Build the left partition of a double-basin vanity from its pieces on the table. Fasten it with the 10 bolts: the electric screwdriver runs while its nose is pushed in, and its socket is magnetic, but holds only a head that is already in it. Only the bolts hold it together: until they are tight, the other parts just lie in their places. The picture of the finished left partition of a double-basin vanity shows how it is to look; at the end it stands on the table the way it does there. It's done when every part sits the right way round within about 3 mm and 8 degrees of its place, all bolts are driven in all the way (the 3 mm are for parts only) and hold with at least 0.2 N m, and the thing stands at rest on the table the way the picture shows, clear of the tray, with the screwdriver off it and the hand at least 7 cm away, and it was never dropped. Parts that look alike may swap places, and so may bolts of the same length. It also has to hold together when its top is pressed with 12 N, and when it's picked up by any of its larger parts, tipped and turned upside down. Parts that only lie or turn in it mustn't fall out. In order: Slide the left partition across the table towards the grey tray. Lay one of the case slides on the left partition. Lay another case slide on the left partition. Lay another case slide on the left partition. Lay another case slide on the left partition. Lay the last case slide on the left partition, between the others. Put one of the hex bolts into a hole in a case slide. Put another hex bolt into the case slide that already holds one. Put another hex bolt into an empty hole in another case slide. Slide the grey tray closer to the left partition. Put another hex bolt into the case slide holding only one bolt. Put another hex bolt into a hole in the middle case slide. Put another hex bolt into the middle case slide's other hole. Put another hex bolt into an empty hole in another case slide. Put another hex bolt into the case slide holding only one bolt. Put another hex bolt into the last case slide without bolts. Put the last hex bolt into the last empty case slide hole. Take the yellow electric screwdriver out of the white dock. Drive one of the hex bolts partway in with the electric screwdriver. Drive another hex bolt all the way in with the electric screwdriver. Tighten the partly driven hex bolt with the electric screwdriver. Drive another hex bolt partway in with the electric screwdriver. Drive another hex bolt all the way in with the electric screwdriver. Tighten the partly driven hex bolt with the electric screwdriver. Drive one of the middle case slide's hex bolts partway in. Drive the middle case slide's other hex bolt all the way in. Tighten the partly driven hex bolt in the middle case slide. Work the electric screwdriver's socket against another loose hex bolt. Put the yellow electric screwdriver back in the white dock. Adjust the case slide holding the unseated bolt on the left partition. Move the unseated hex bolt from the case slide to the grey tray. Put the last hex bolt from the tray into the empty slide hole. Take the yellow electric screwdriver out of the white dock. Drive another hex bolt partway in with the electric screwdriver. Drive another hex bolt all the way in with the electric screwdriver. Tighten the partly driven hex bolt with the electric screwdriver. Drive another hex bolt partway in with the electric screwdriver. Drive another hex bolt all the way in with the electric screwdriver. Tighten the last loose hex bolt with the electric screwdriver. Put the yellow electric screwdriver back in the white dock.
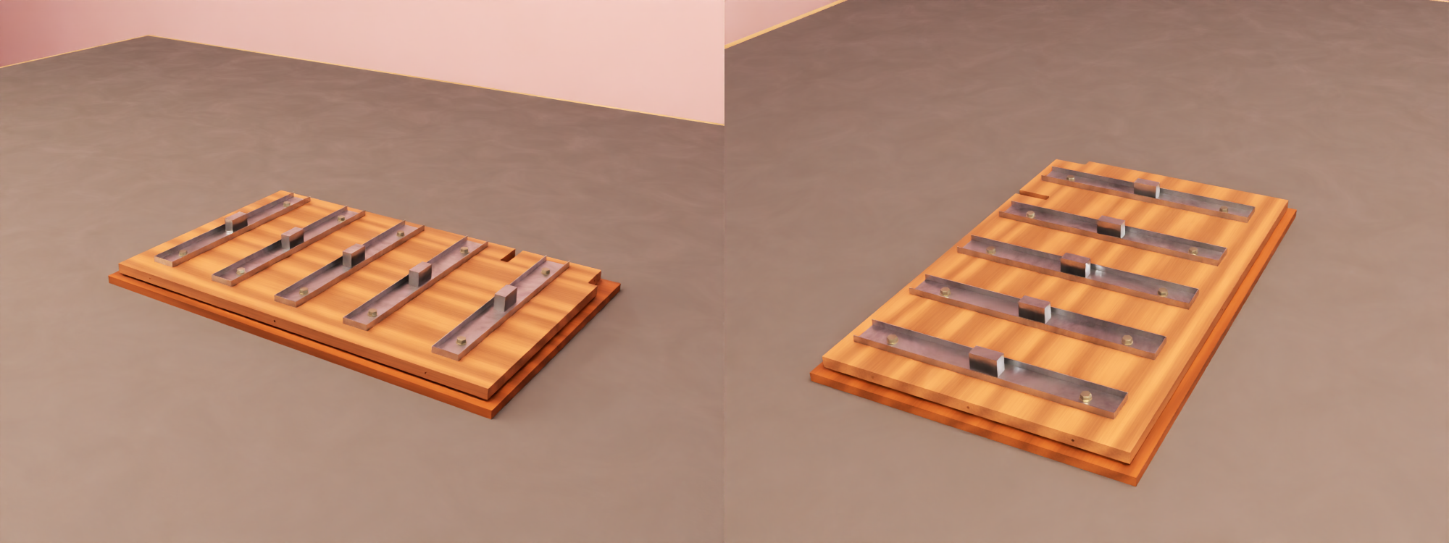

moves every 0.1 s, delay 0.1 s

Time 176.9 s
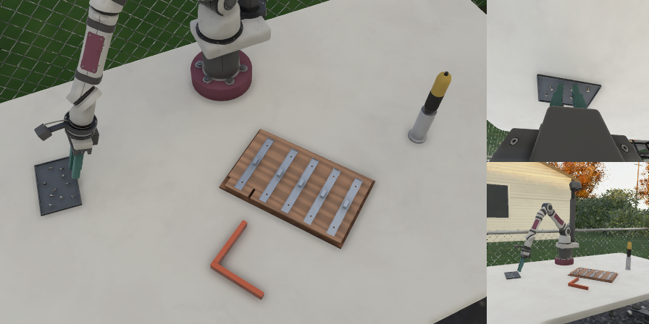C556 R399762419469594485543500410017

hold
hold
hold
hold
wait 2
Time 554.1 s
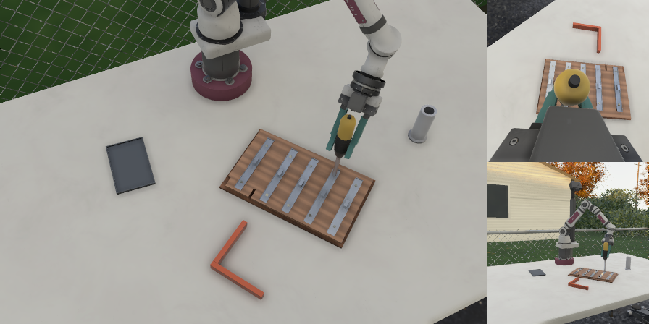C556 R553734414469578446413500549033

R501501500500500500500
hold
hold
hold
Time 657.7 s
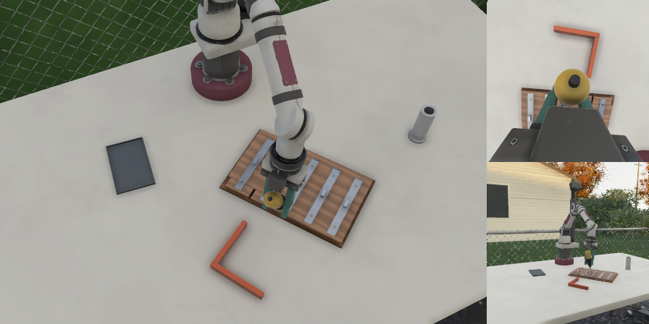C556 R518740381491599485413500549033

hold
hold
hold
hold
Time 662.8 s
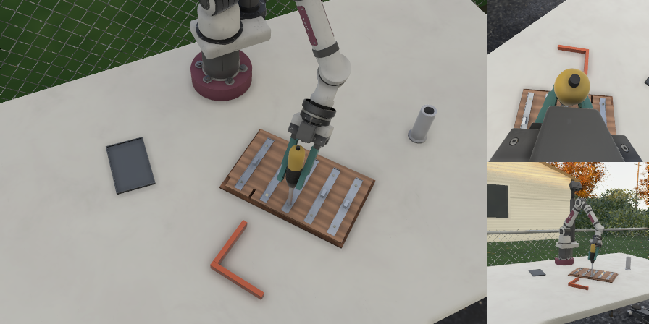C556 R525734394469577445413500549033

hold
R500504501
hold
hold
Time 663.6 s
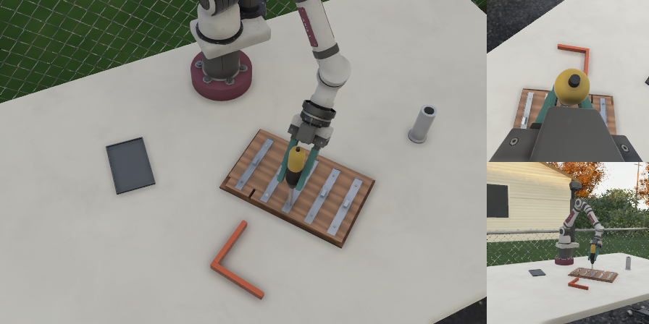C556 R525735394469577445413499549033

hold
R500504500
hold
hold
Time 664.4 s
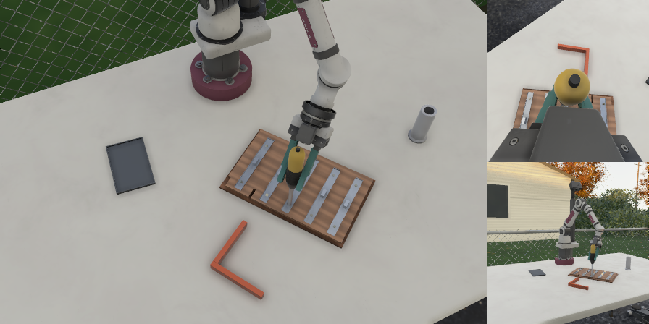C556 R525735394469578445413499549033

hold
hold
hold
hold
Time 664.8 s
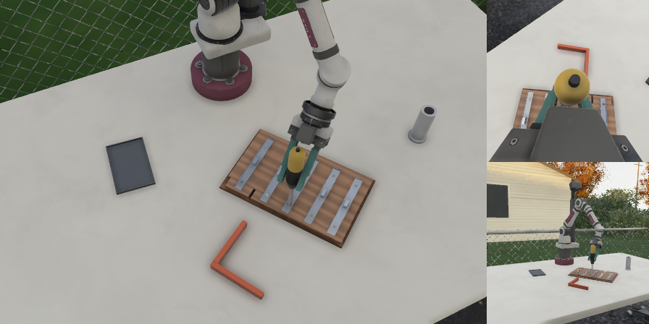C556 R525735394469578445413499549033

hold
hold
hold
hold
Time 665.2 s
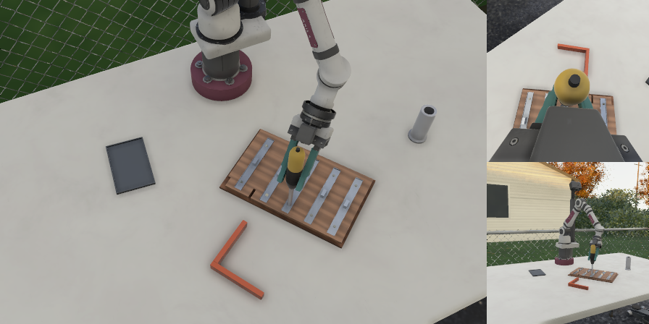C556 R525735394469578445413499549033

hold
R500502501500502500500
hold
R500503500
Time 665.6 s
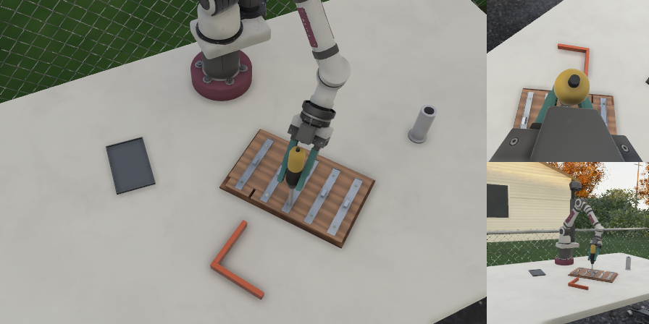C556 R525735394468577445413499549033

hold
hold
hold
hold
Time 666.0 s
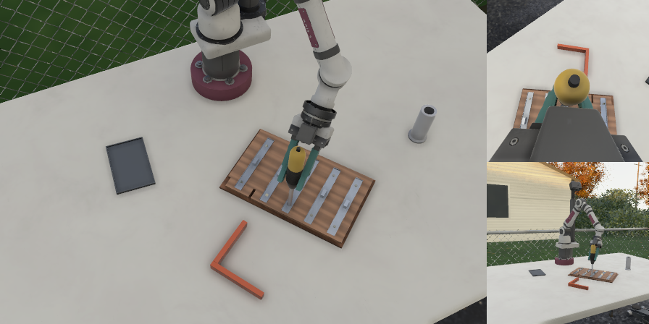C556 R525735394468577445413499549033

hold
hold
hold
hold
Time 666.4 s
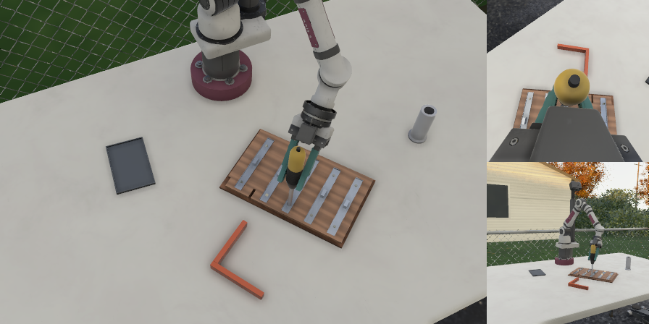C556 R525735394468577445413499549033

hold
hold
hold
hold
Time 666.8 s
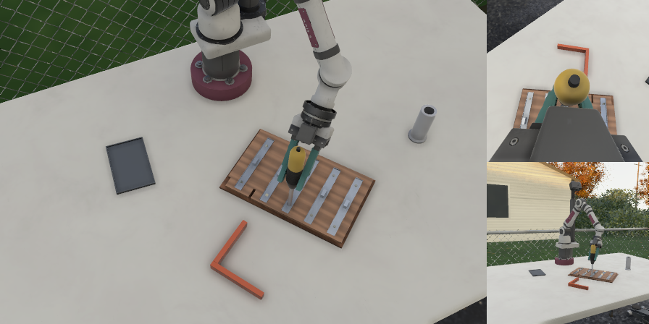C556 R525735394468577445413499549033

hold
R500502500
R500499500501498499500
R500497499501496499500
R500497500
R500497500500499500500
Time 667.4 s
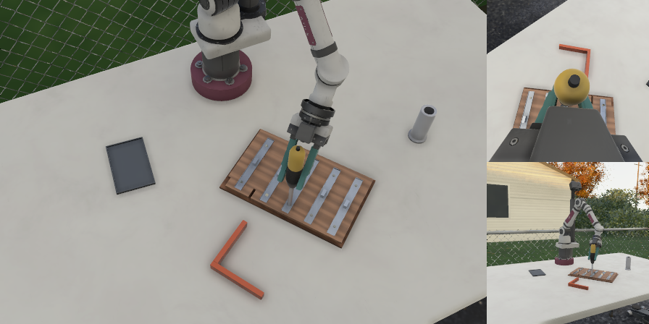C556 R525734394471578444411500546033

hold
R500497500
R500497500
R500497500
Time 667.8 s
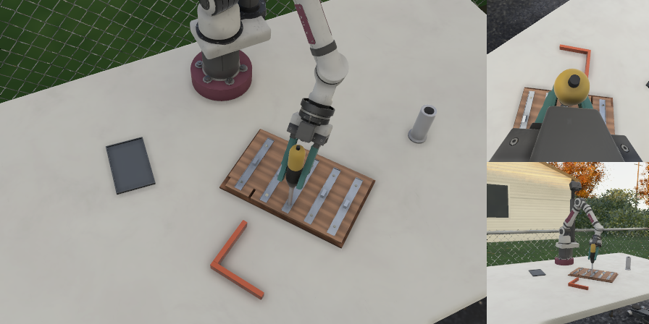C556 R525734394471578444411500546033

R500496500
R500495500
R500492500
R501490501
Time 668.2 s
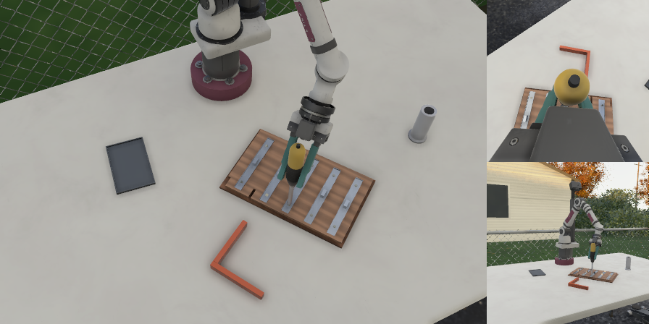C556 R525731394471578444411500546033

R504492505
R507495510
R511496519501501500500
R516495527
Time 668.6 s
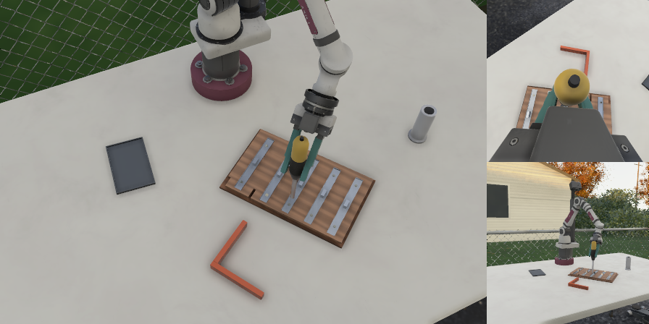C556 R527729397471578444411500546033

R519497534501502500500
R521499537
R519502536500502500500
R516505532
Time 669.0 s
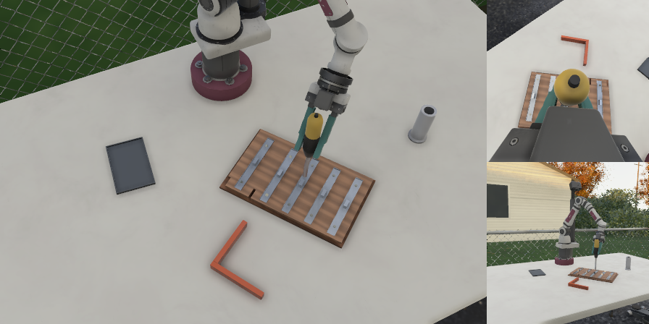C556 R537728414469577445412500548033

R512505524
R507504515501501500500
R503502507
hold
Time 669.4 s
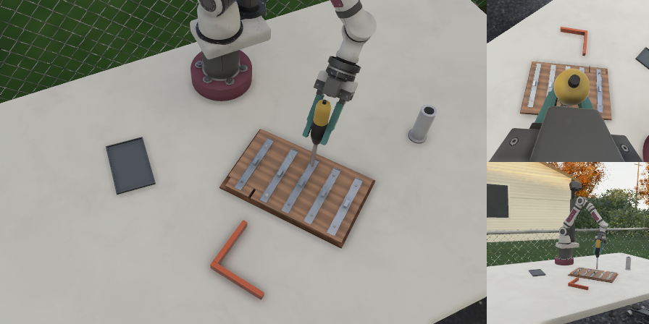C556 R540730421469578445413500549033

hold
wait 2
R500499501
hold
hold
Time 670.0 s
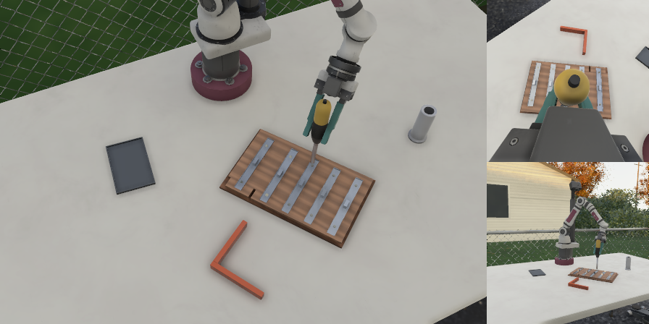C556 R540730421469578445413499549033

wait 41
R502502501
R503504502
R502505502
R501505501
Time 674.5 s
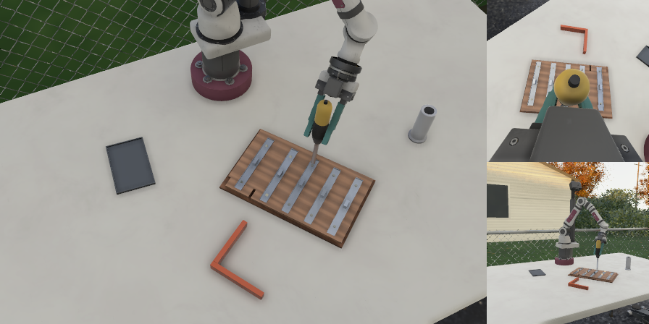C556 R541732422469578445413500549033

R500504500
R500503500
R500503501
R500503501
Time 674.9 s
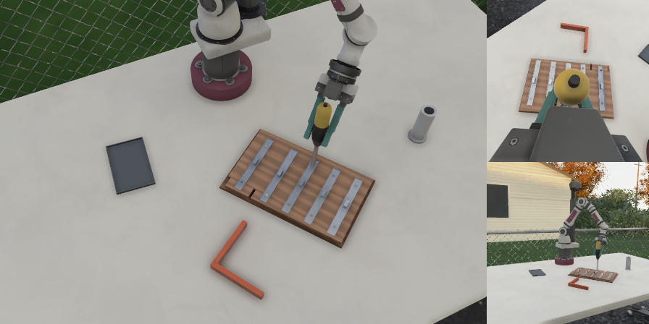C556 R541733422469578445413499549033

R500503500
R500503500
hold
hold
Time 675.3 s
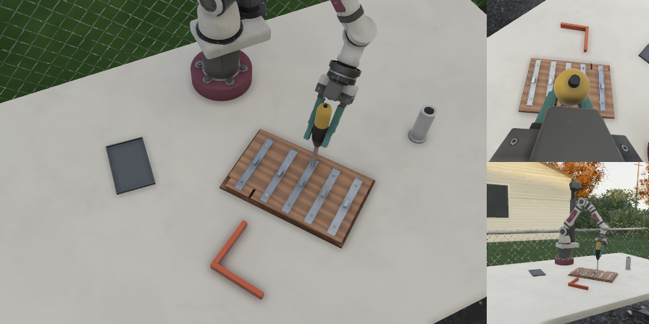C556 R541734422469578445413500549033

hold
hold
R500503500
R500504500
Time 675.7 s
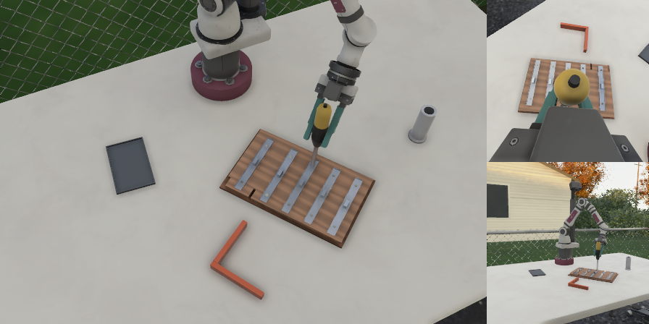C556 R541734422468577445413499549033

hold
hold
R501503501
hold
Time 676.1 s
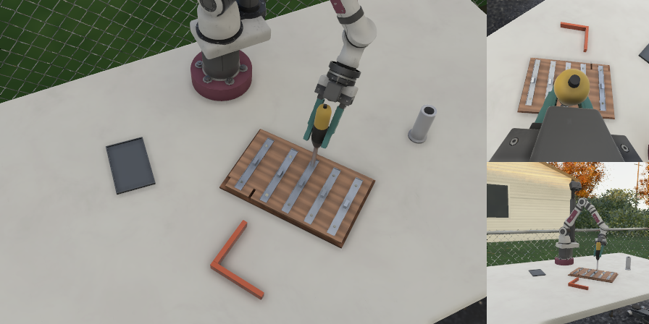C556 R541735422468577445413499549033

R500503500
hold
R500503500
hold
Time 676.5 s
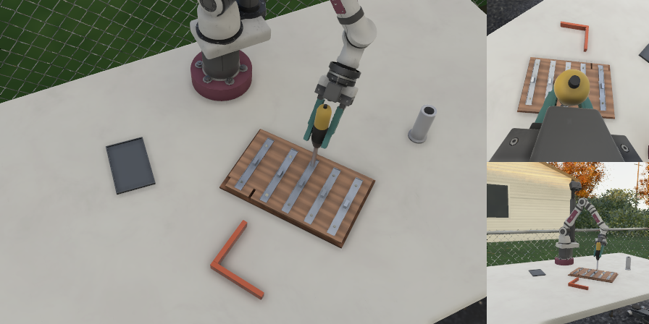C556 R541735422468578445413499549033

hold
hold
hold
hold
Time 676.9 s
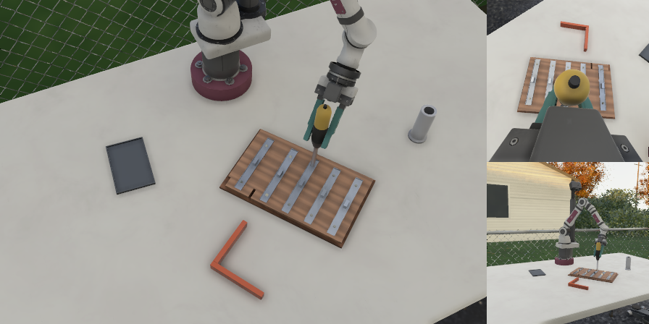C556 R541735422468577445413499549033

hold
hold
hold
hold
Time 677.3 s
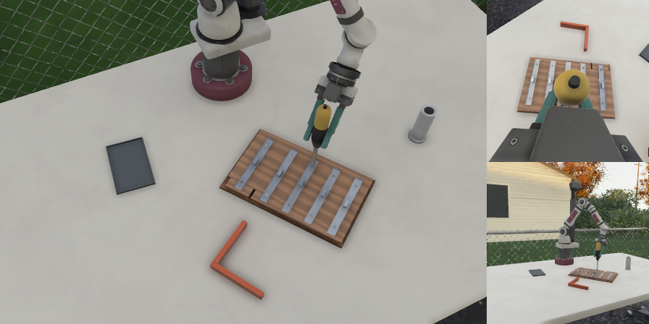C556 R541735422469578445412499548033

hold
hold
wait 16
R500501500
R500499499500498499500
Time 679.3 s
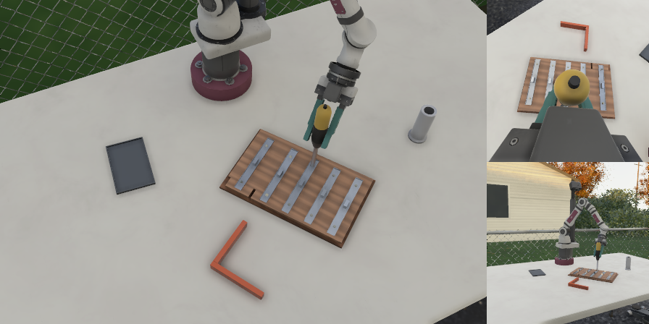C556 R541735422468578445413499549033

R500497499500496499500
R500497499
R500497500
R501496500500499500500
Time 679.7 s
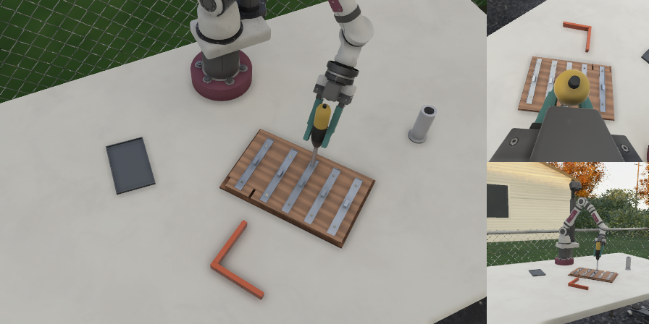C556 R541734422471578445411500546033

R501496500
R500497500
R500497500
R500496500
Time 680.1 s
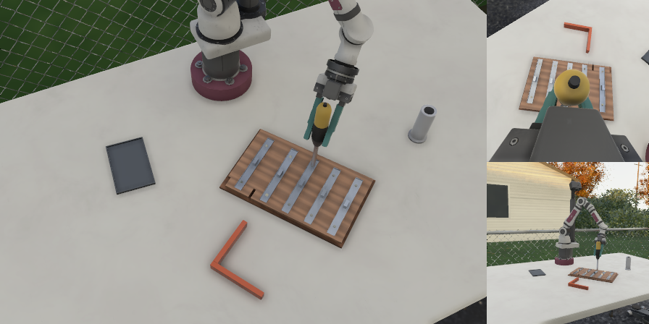C556 R541733422472578444411500545033

R500494500
R500492500
R498491501
R495493503500501500500
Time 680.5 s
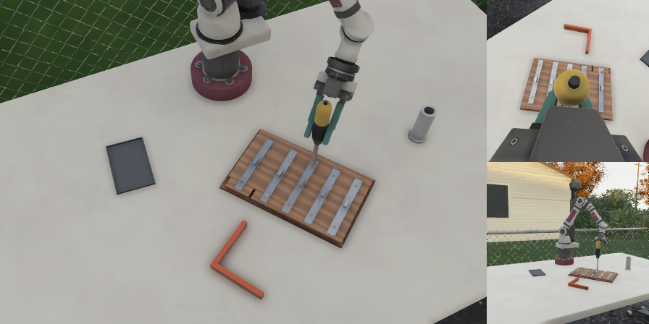C556 R541730421472578444411500545033

R491495505
R485496508500502500500
R479498510
R477500511500502500500
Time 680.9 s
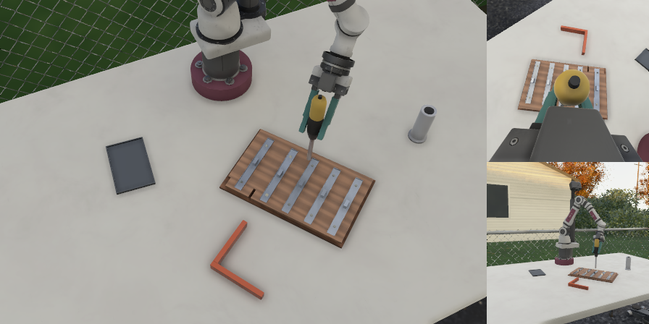C556 R537729424471578445411500546033

R480501511500503501500
R486502508
R492503505
R496502502
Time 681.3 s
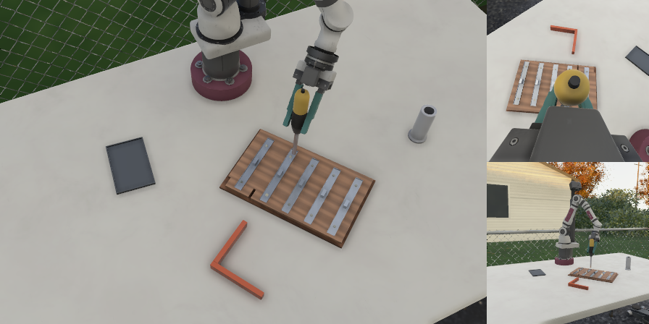C556 R528730428469578445413500549033

R499500501
hold
hold
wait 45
R500501500
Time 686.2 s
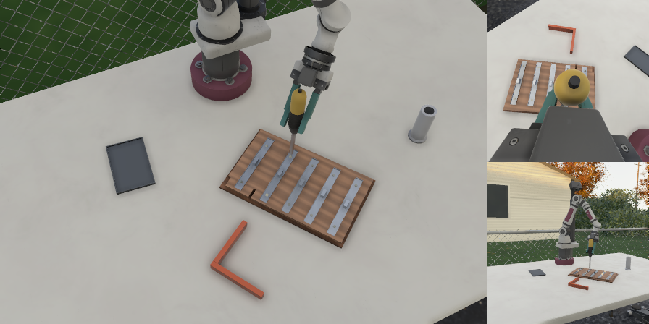C556 R528730428469578445413500549033

R500503501
R500505501
R501505500
R501503500
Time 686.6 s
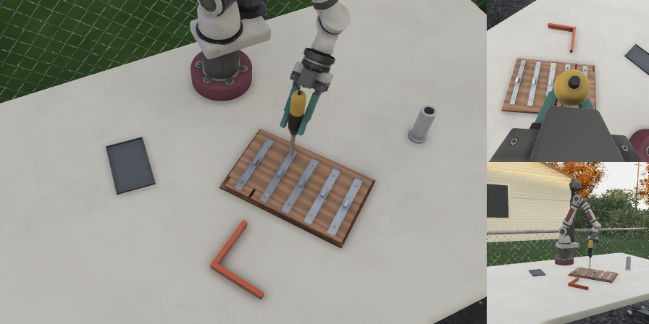C556 R528732428469578445413499549033

R500502500
hold
R500500499
R500500499
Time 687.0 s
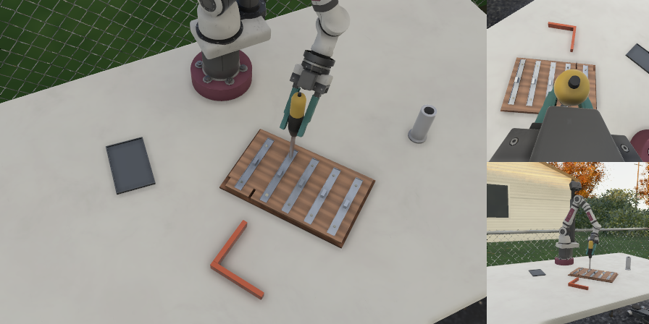C556 R528733428469578445413500549033

hold
hold
R499499499501500499500
R497500495504500497500
R496500492507500496500
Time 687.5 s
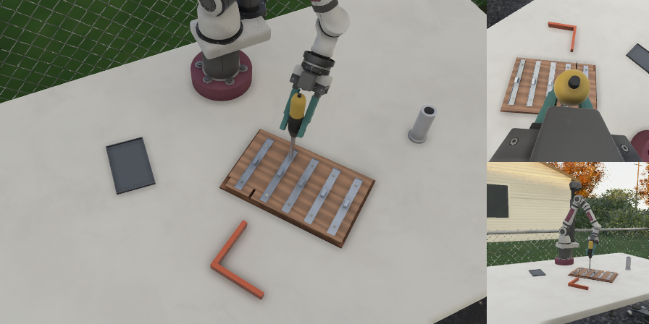C556 R527733427470579447413500549033

R496501492508500496500
R495501492507500496500
R495502492507500495500
R496502492507500495500
